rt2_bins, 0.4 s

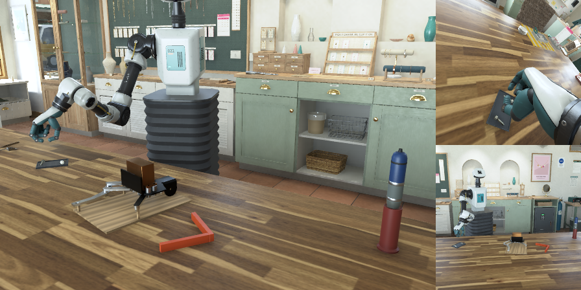R 517 -391 98, 9 4 -100, 45 -89 0, 5, tips 18 32 107, 18 62 108, 7 43 74, -10 40 66, -22 39 59. Base. Camera 1776 464 474, -95 -16 -27, -16 99 0

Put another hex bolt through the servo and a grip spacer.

0 128 128 128 128 128 128 240 128 128 128 128 128 128 128 128 128 128 128 128 128 128 128 126 150 103
